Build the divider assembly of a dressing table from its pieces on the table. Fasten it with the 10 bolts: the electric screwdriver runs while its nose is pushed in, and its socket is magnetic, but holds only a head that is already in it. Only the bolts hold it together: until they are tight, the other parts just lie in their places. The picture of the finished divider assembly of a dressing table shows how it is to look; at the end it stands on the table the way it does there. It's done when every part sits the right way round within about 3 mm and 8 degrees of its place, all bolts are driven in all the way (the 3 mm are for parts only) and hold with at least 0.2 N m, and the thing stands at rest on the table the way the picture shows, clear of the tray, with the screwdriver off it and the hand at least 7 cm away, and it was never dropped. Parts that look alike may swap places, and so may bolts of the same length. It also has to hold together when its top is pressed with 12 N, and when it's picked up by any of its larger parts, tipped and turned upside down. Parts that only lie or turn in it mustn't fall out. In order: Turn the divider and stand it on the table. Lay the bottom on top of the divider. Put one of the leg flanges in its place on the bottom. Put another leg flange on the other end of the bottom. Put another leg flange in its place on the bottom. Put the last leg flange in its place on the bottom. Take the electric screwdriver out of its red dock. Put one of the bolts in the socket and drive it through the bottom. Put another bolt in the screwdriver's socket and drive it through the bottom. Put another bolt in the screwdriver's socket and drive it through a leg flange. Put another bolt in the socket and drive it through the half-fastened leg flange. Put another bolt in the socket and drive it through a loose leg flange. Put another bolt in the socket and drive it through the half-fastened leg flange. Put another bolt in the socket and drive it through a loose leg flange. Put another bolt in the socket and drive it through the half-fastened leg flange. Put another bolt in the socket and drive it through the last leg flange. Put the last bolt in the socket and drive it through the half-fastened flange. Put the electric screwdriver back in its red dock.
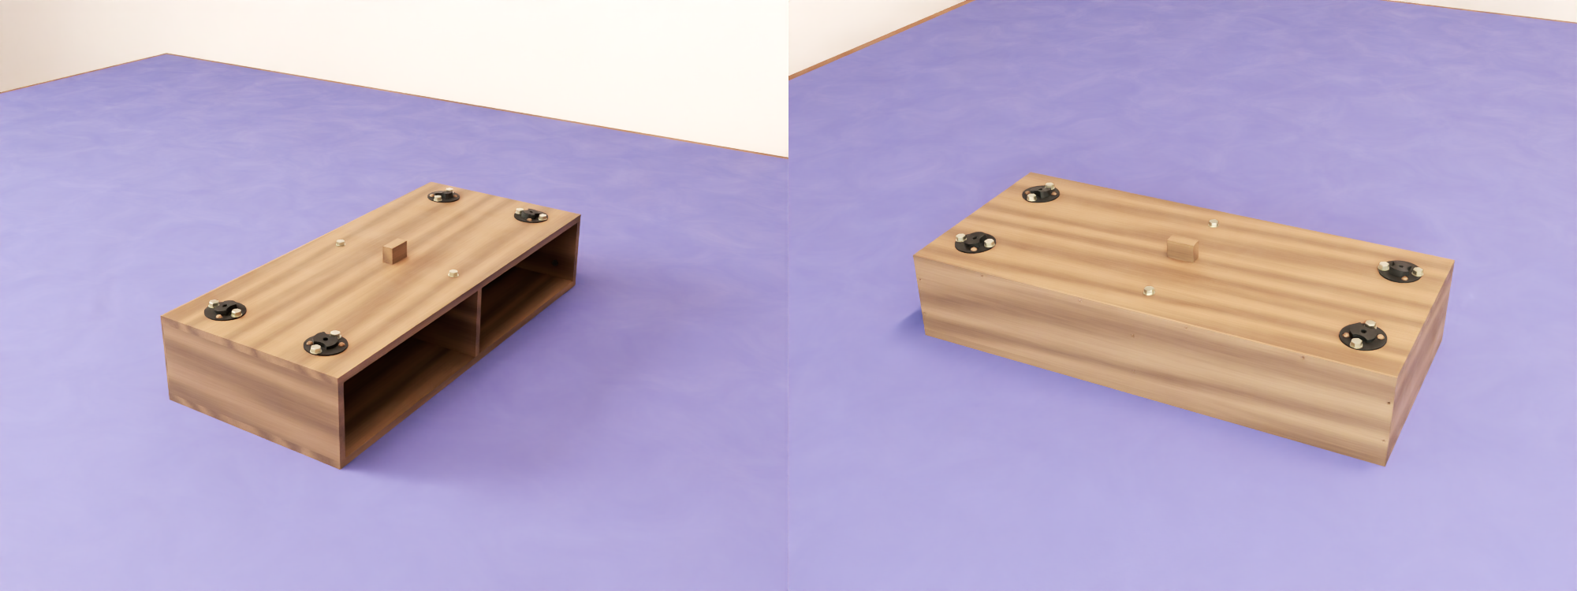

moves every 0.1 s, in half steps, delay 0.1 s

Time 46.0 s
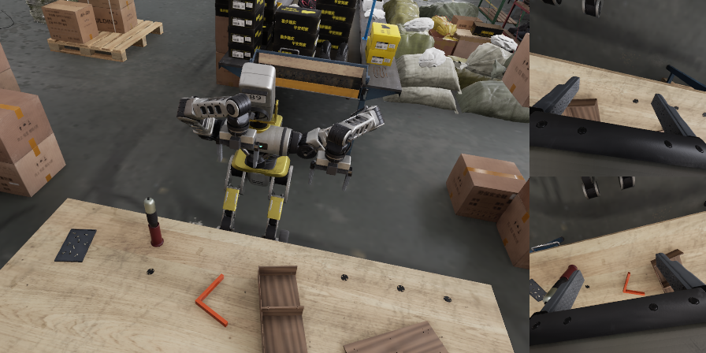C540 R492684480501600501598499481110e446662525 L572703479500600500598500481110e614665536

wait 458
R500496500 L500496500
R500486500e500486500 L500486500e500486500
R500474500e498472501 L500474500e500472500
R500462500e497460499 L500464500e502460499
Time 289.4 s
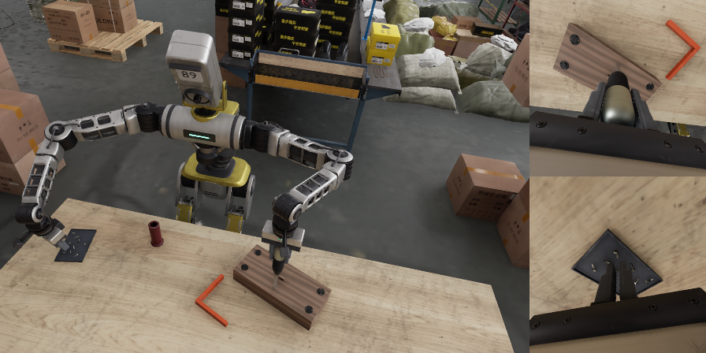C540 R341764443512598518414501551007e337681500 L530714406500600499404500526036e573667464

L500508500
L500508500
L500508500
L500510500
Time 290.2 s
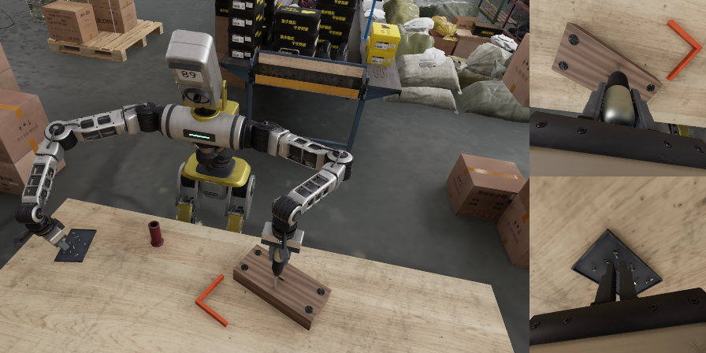C540 R341764444512598518414501551007e337681500 L529716406500600499404500526036e573667463

hold
L500510500
hold
L500510500
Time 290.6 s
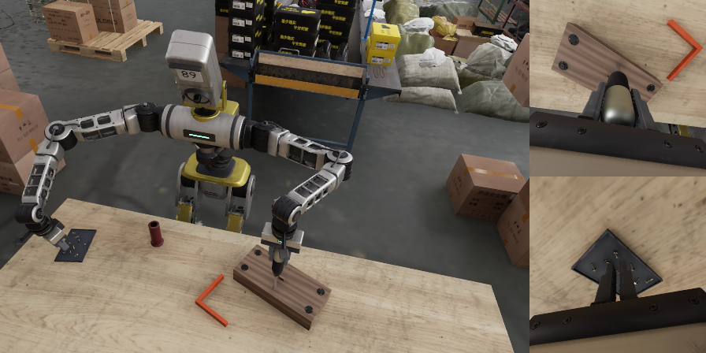C540 R341764444512598518414501551007e337681500 L529716406500600499404500526036e573667463

L500512500
hold
hold
hold
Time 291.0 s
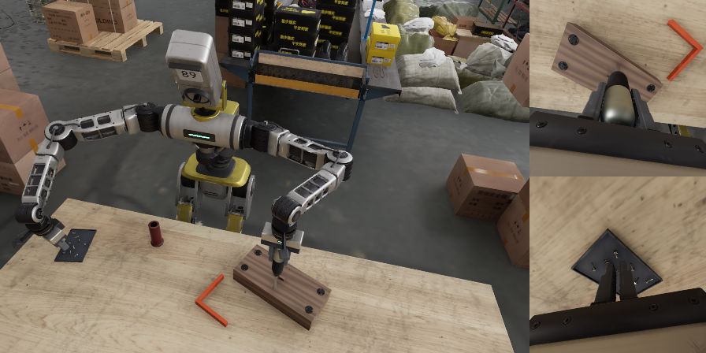C540 R341764444512598518414501551007e337681500 L529716406500600499404500526036e573667463

hold
hold
hold
hold
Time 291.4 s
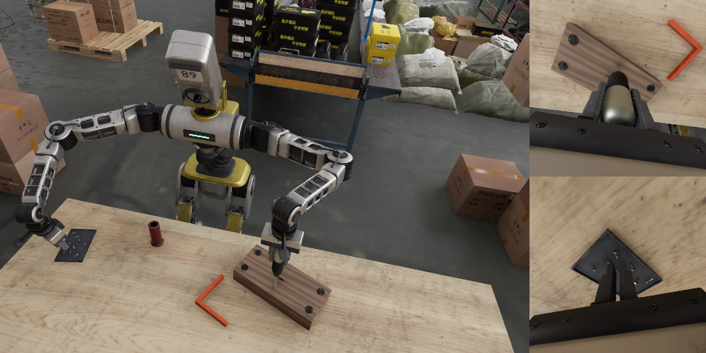C540 R341764444512598518414501551007e337681500 L529717406500600499404500526036e573667463

hold
hold
hold
hold
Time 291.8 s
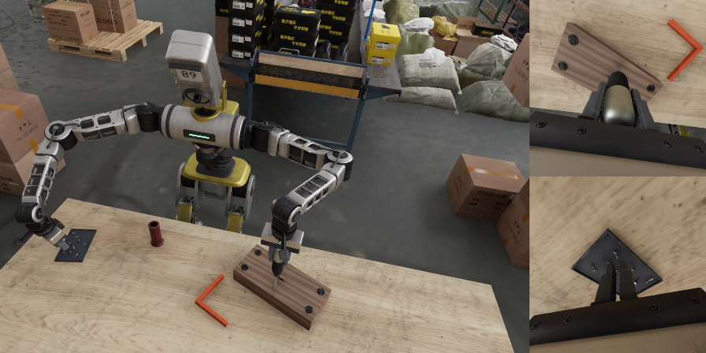C540 R341764444512598518414501551007e337681500 L529717406500600499404500526036e573667463

hold
hold
hold
hold
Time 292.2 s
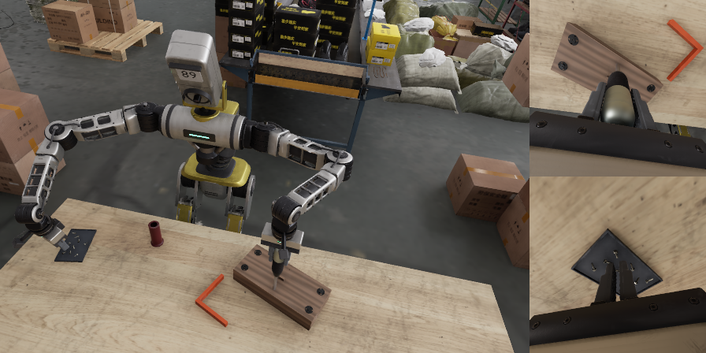C540 R341764444512598518414501551007e337681500 L529717406500600499404500526036e573667463

hold
hold
hold
hold
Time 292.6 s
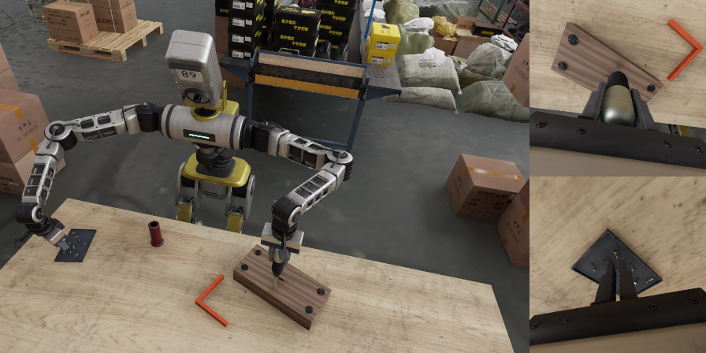C540 R341764444512598518414501551007e337681500 L529717406500600499404500526036e573667463

hold
hold
hold
hold
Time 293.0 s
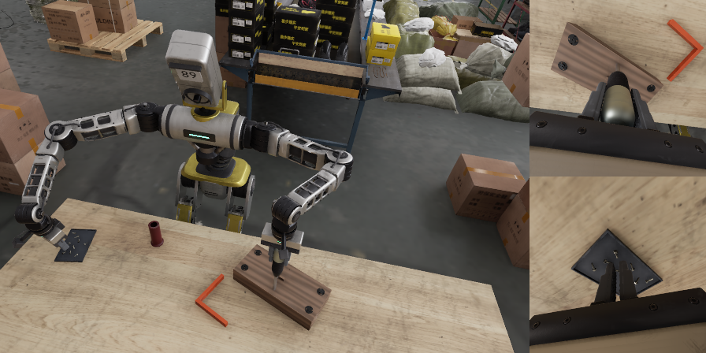C540 R341764444512598518414501551007e337681500 L529717406500600499404500526036e573667463

hold
hold
hold
hold
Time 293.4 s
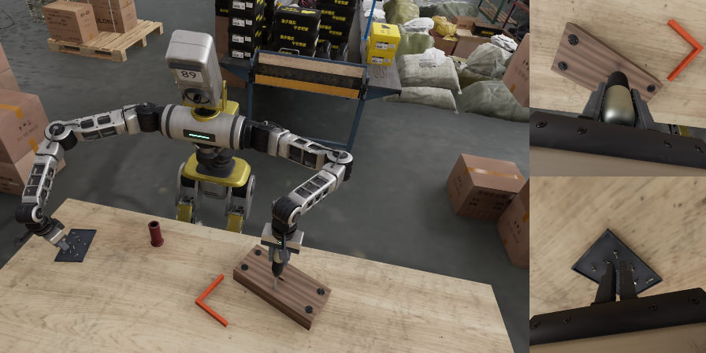C540 R341764444512598518414501551007e337681500 L529717406500600499404500526036e573667463

hold
hold
hold
hold
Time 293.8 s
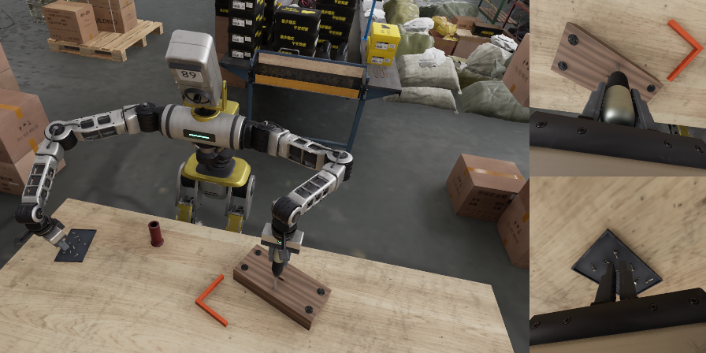C540 R341764444512598518414501551007e337681500 L529717406500600499403500526036e573667463

L500504500
L500502500
L500500500
L500498500
hold
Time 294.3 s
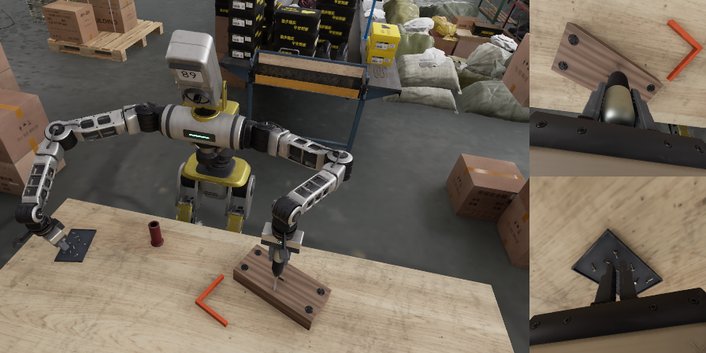C540 R341764444512598518414501551007e337681500 L529716406500600499403500526036e573667463

hold
hold
L500500500
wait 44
R498510501 L498500501499500498500
R498522501501498502500 L492500503498500494500
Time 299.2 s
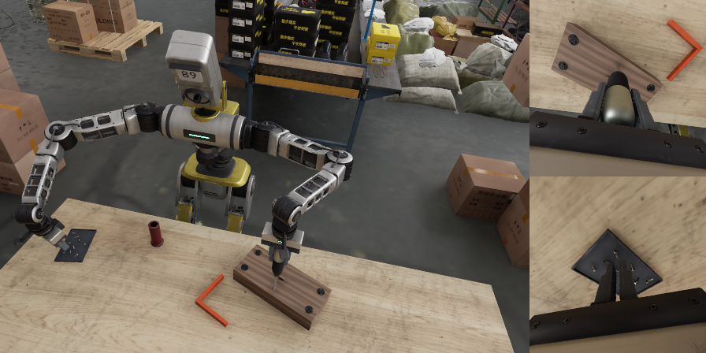C540 R341764444512598518414501551007e337681500 L529716406500600499404500526036e573667464

R498528501 L484500508496500489500
R500524500 L476502510492500484500
R500514500 L472504511491500480500
R500506500500500500493 L470504512492500477500
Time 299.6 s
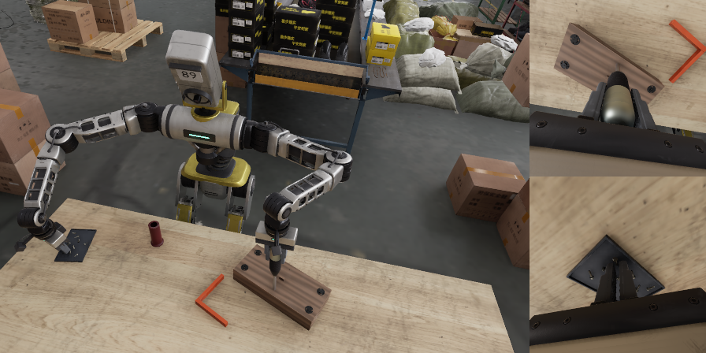C540 R341769444511598518413500550007e338683498 L526716408508600496404509526036e571666462

L470506512492500477500
L471508514493500479500
L474508511494500481500
L478508510494500483500
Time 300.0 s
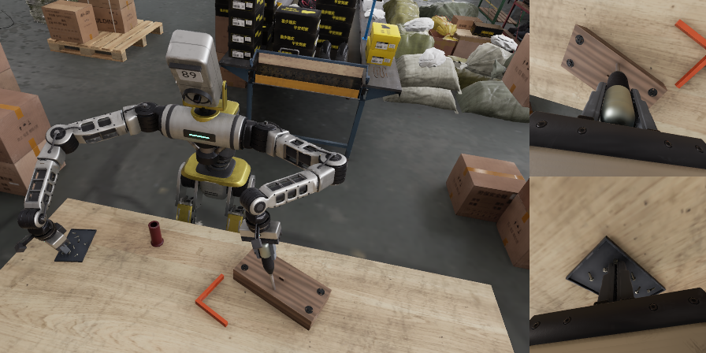C540 R341769444511598518413500550002e338684498 L520717410525596489407527524036e566665456

L484504508496500489500
L491500503500500494500
R502490499499500498500 L494492502501500497500
R504470499499498498500 L496484501
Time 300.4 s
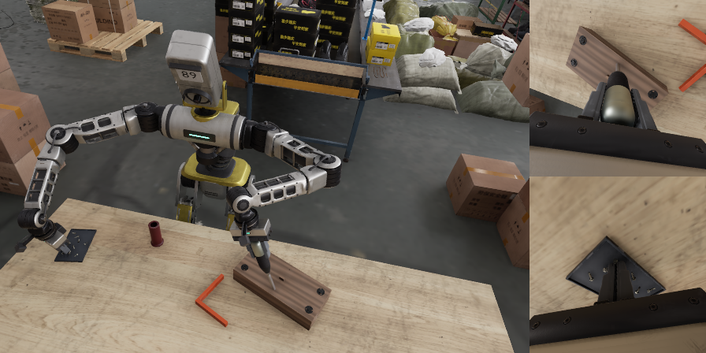C540 R341769444511598518413500550002e338684498 L516719412534593486410537524036e561664452

R523456494497486491500e496478506 L498472501
R555456488497470478500 L500464500
R578466482494458468500 L490458501500502500500
R590474478490450463500 L472454503505508503500e482476496
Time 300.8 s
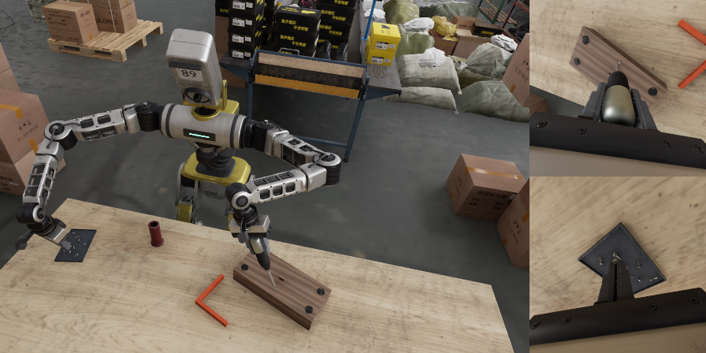C540 R346761442517597518409508540002e338680499 L516714412534593486410537524036e561662452

R594480477487448462500e510508480 L449454506508516506500e470462491
R594480479485448461500 L433458508511522507500
R596478478480450460500 L423462509511524509500
R594482479478452461500 L422466512512524511500e456478481
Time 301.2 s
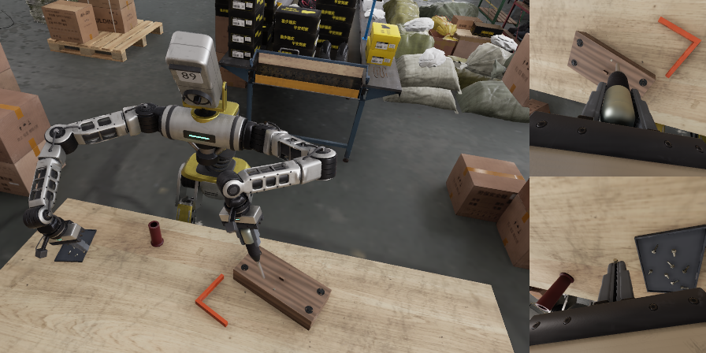C540 R366756437536591519407536501002e340682495 L506705413529595488412532535036e555655450

R594480477475454462500 L422464512510524511500
R595480476472456461500 L422464512510524511500e453476486
R595480476470458462500 L422464512510526511500e450466489
R594480477468458462500 L421464510508526512500
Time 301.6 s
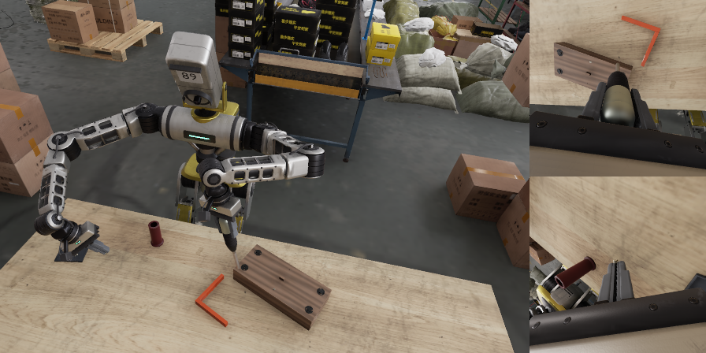C540 R387752433555582519427557462002e343686490 L489697415520598492418521553036e545651446

R594478477464460462500 L422464512508524512500
R594478477462462462500 L422466512508524512500
R594476477460464463500 L422464512506526513500e447484493
R592476479457466462500 L424464511506526511500
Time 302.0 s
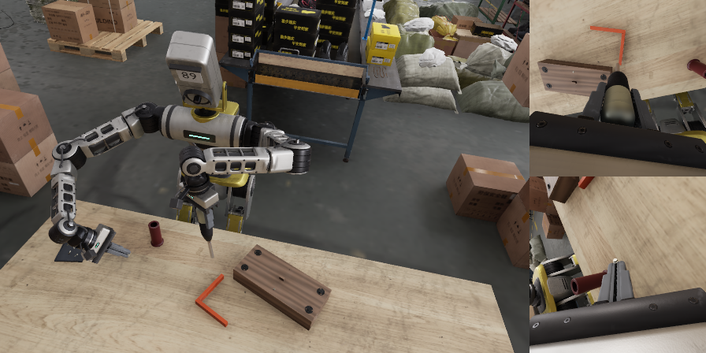C540 R408747428570569519461559429002e349692484 L472690418510599496428509569036e533646443

R592476479456470462500 L431472508504522511500
R592478478454472463500e535530478 L443486507503518509500
R593478475452474463500 L463500504503512508500
R593476475452476463500 L482514504501506504500
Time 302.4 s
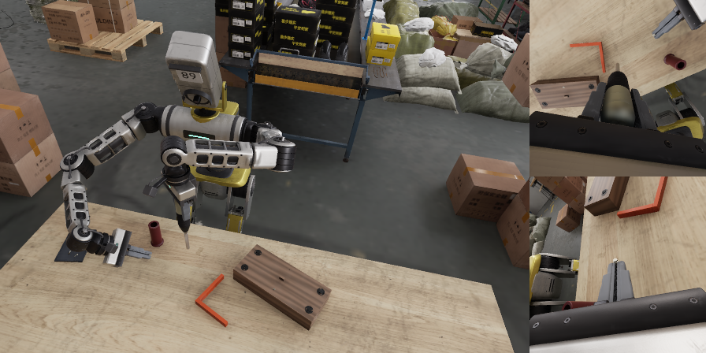C540 R428742423583552517495538407002e356699479 L457685419501600499441501580036e523644442

R587476481456482469500 L496514501
R580474488464488474500 L500506500
R564476495478492484500
R544482500491496492500
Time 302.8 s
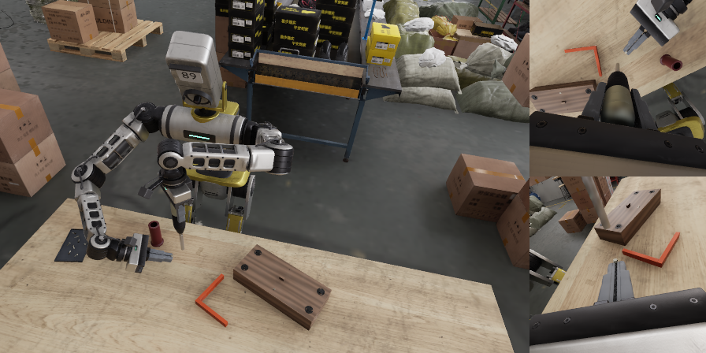C540 R447736419592537515514505401002e365706475 L454687420500600500443500582036e522646441

R526488502497500499500
hold
hold
hold
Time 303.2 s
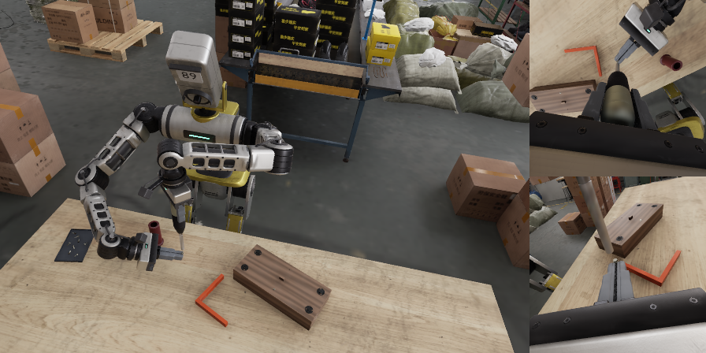C540 R454734419593535515516500401002e368707474 L454687420500600500443500582036e522646441

hold
hold
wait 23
L500498500500506500500
L499502498500516500500
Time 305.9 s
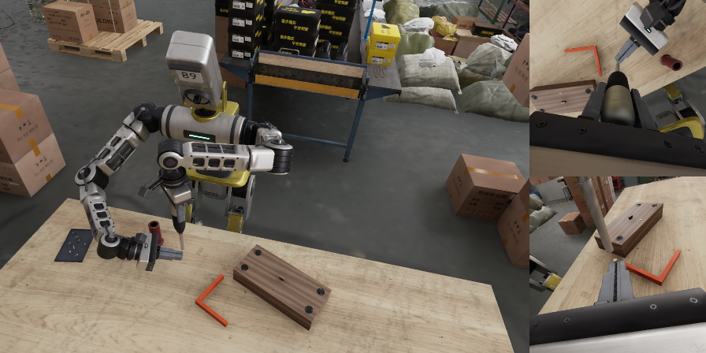C540 R453734419593535515516501401002e368707474 L454687420500600500443500582036e522646441

L497504499500524500500
L497504499500528500500
L497504499500528500500
L499506498500528500500
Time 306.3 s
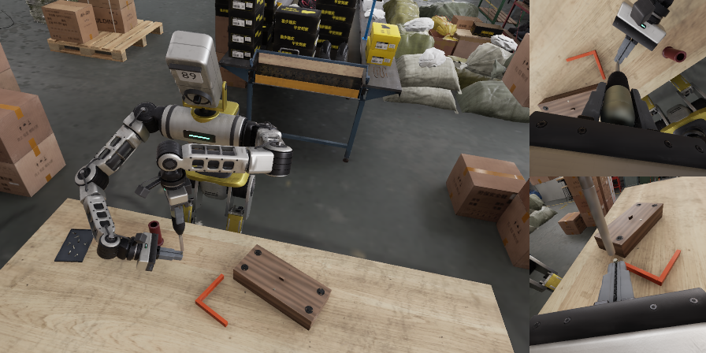C540 R453734419593535515516501401002e368707474 L454688419500600500459500591036e521647440

R500498500 L497506499500524500500
L497508499500516500500
L497508499500510500500
L501506496
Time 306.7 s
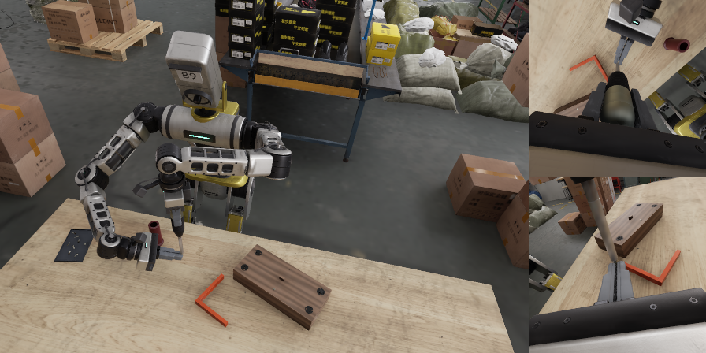C540 R453734419593535515516501401002e368706474 L454690419500600500473500596036e521649440

hold
L504498501
hold
L504496505
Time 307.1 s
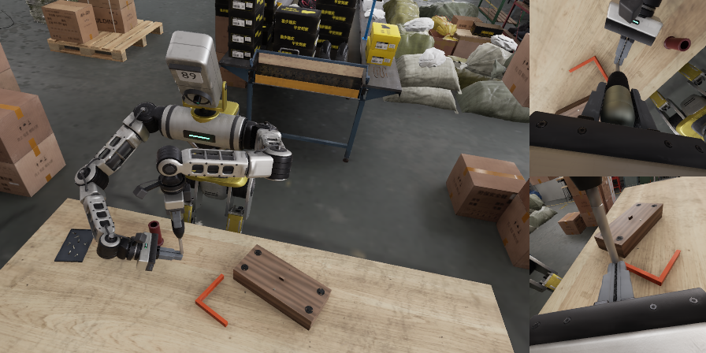C540 R453734419593535515516501401002e368706474 L454691419499600500475500597036e521650439

L499498504
L497498503
L496498501
L497496499
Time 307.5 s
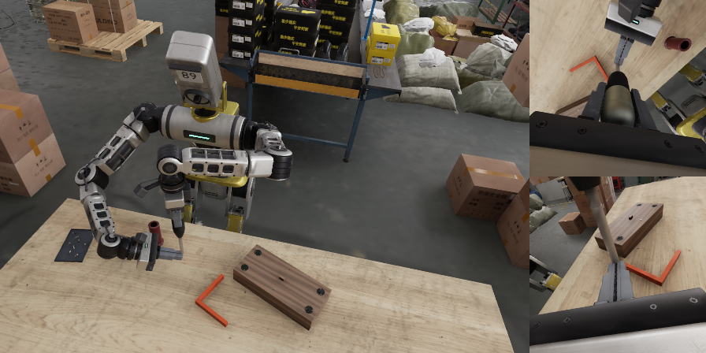C540 R453734419593535515516501401002e368706474 L454691419500600499474501597036e522649440

hold
L501496497
L502498499
L503498501
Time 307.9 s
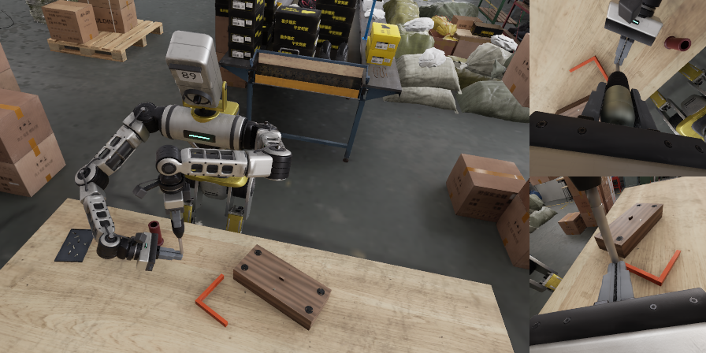C540 R453734419593535515515500401002e368706474 L454691419500600500475500597036e521649440

L503498501500496500500
L501498502502488499500
L499498503502496499500
L499498503499516498500
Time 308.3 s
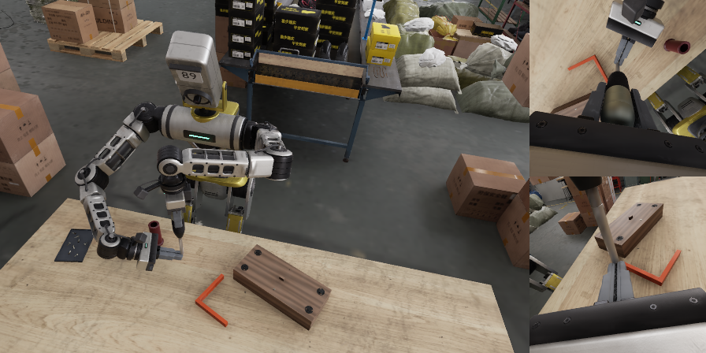C540 R453734419593535515516501401002e368706474 L454691419499600500470500595036e522650440

L501498502500520500500
L500500500502502499500
L500498500502490499500
L501498502
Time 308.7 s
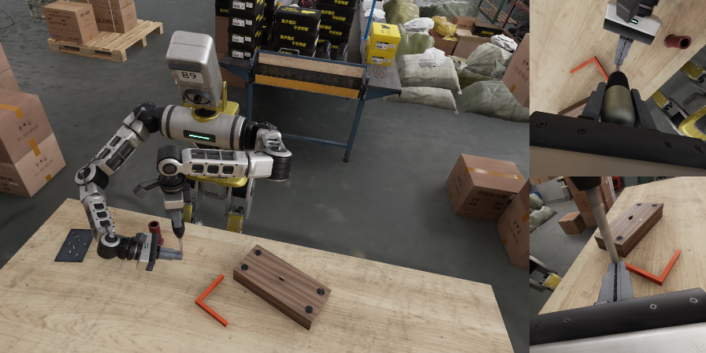C540 R453734419593535515516501401002e368706474 L454691419500600500476500597036e521650439

hold
hold
hold
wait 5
R500500500499500498514
